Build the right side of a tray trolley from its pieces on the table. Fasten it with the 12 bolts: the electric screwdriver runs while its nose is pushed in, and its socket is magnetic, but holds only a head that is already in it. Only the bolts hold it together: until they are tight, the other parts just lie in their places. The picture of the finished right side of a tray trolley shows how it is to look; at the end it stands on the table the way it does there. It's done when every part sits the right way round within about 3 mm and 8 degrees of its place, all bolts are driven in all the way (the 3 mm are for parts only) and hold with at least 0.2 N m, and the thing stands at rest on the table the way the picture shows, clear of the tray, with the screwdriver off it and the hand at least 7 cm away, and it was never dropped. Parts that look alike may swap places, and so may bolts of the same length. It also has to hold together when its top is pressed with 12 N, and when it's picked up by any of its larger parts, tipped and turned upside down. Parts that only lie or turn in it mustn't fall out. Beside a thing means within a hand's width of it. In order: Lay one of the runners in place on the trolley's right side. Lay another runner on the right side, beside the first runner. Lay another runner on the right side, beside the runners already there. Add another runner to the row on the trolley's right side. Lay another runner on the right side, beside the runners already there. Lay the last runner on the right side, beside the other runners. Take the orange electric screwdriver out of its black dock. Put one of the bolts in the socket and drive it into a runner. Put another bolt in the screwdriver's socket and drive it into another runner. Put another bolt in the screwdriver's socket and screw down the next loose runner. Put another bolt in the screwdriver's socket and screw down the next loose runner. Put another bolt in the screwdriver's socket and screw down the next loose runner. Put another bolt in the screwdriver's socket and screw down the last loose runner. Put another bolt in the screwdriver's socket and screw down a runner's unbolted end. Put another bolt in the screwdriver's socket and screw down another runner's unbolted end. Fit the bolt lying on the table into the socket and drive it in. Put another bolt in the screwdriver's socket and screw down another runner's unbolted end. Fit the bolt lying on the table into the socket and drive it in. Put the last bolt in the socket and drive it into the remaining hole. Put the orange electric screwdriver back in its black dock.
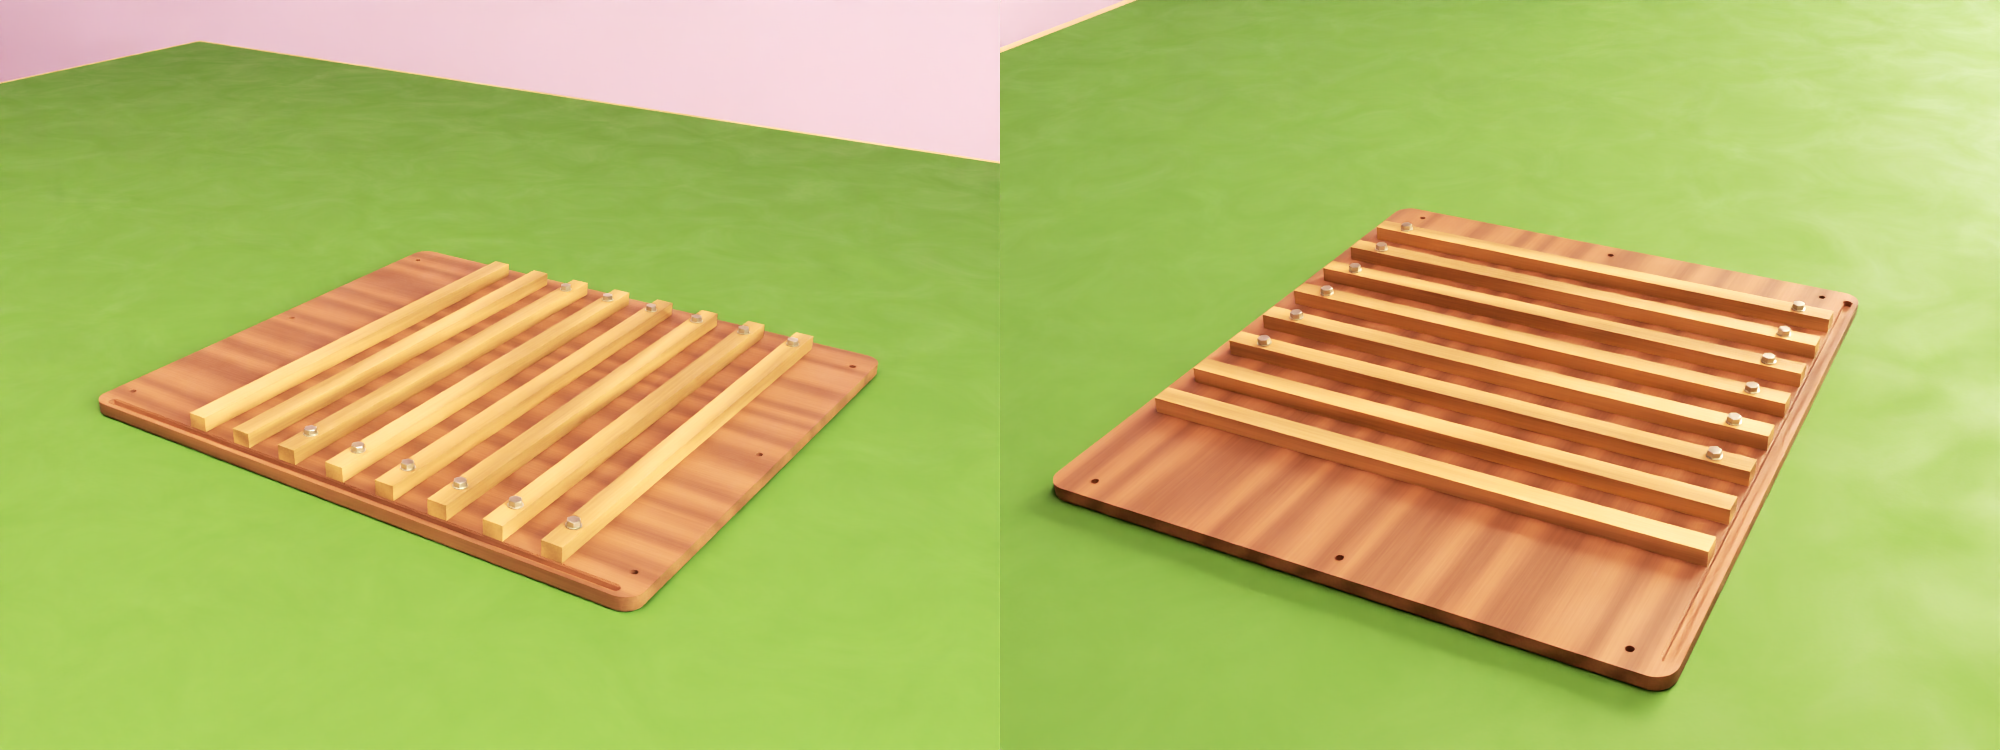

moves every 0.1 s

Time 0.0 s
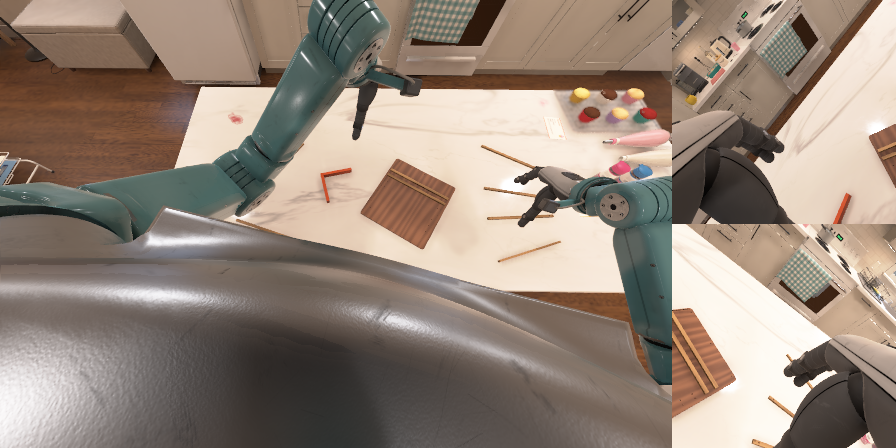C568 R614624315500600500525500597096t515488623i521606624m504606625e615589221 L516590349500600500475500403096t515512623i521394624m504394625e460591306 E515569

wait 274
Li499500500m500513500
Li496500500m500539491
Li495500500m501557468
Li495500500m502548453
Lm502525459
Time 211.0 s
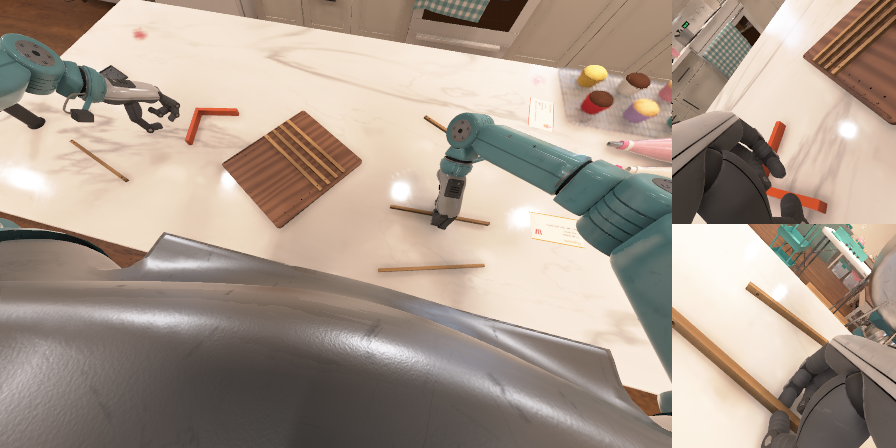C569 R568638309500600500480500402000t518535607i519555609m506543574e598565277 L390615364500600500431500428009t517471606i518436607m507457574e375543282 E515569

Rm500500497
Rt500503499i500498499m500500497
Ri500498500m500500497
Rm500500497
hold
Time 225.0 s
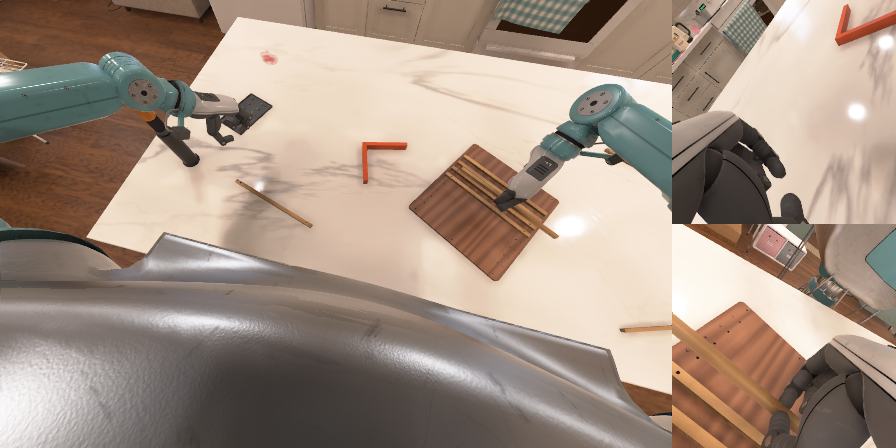C569 R598626309504600503425505433000t518535606i519554608m506543569e612557260 L435616352500600500430500429009t517471606i518436607m507457574e374545284 E515569

R466528494503501497500
R475525496502501498500
R487520498502500499500
R495514500
R499508500
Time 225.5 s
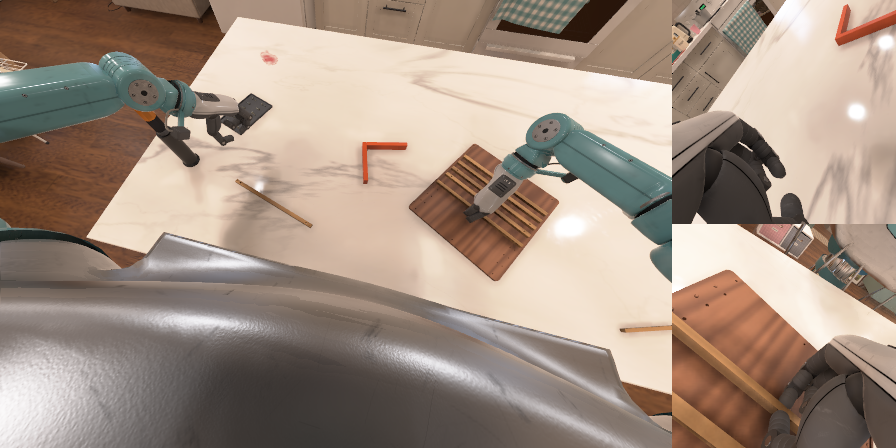C569 R589637307507600506425509434000t518535606i519554608m506543569e611563259 L435615352500600500430500429009t517471606i518436607m507457574e374545284 E515569

R500504500
hold
Rt500501500
hold
hold
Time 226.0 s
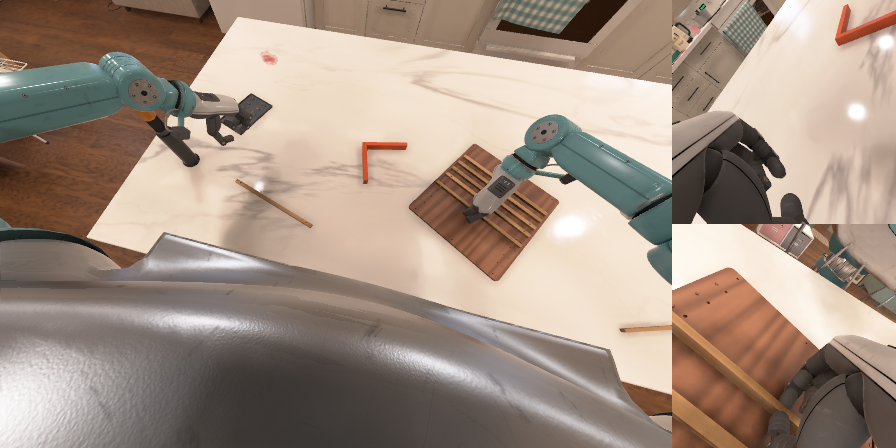C569 R589637307507600506425509434000t518535606i519554607m506543569e611564259 L435616352500600500430500429009t517471606i518436607m507457574e374545284 E515569

hold
Rt500502499
hold
hold
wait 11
Ri500498500
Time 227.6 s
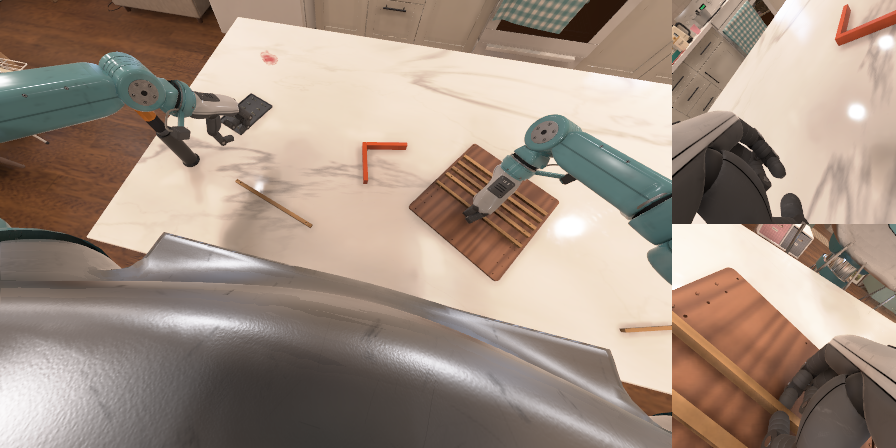C569 R589637307507600506425509434000t518535606i519554607m506543569e611564259 L435616352500600500430500429009t517471606i518436607m507457574e374545284 E515569

hold
hold
hold
hold
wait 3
Rt500501500
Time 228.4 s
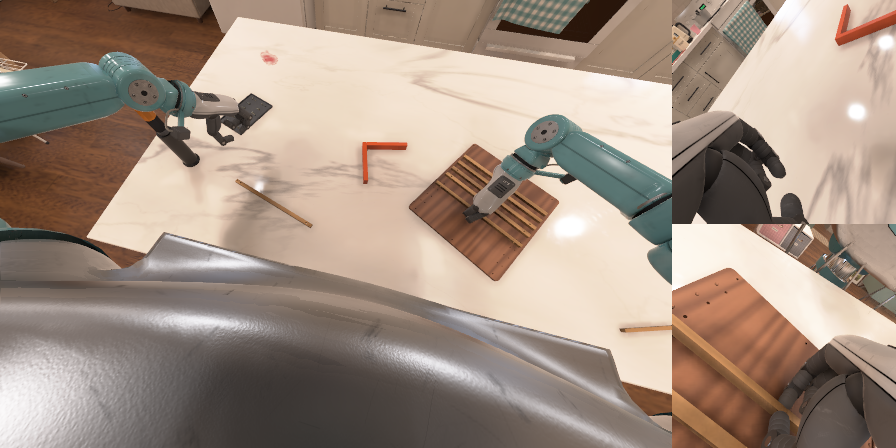C569 R589637307507600506425509434000t518535606i519554608m506543569e611564259 L435616352500600500430500429009t517471606i518436607m507457574e374545284 E515569

Ri500499500
Rt500501500
R500500500t500499500i500501500
Ri500502500
Rt500498500i500503500
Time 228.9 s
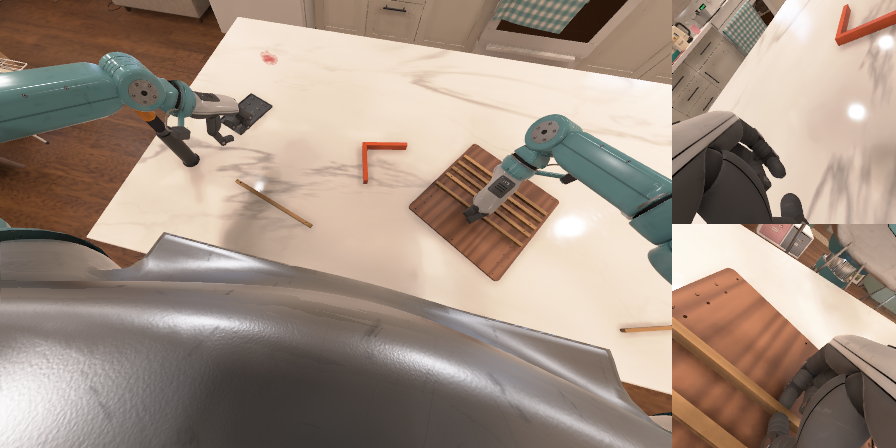C569 R589637307507600506425509434000t518534607i519555608m506543569e611564259 L435616352500600500430500429009t517471606i518436607m507457574e374545284 E515569

Rt500497500i499503500
Rt500496500i499504500
Rt500499500
Rt500501500
Ri500502500
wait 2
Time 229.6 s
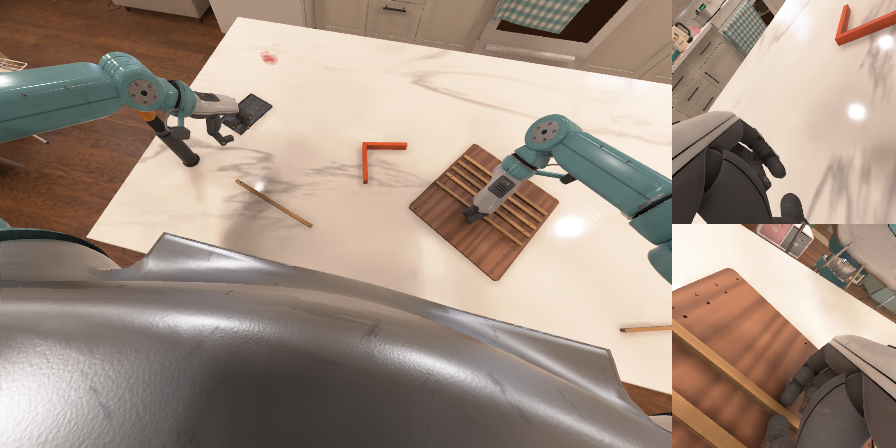C569 R589637307507600506425509434004t518532607i518560607m506543569e611564259 L435616352500600500430500429009t517471606i518436607m507457574e374545284 E515569

hold
Ri499500501
hold
Ri499499501
hold
Ri500499500
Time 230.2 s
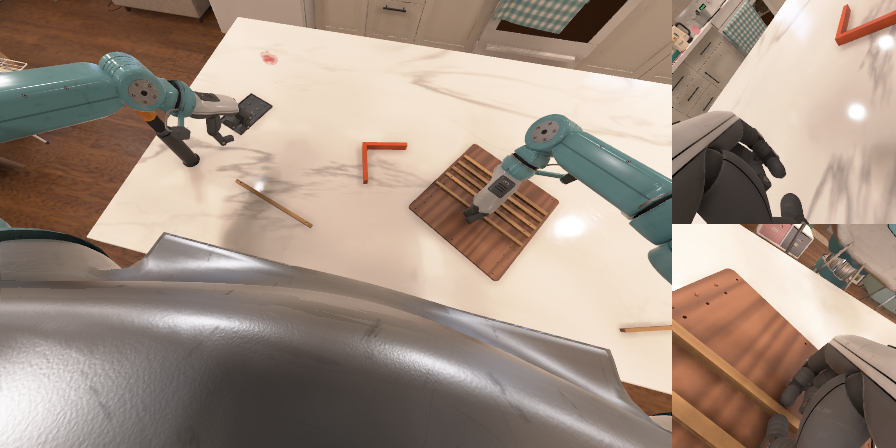C569 R589637307507600506425509434004t518532607i518559608m506543569e611564259 L435616353500600500430500429009t517471606i518436607m507457574e374545284 E515569

hold
hold
Ri500499500
hold
hold
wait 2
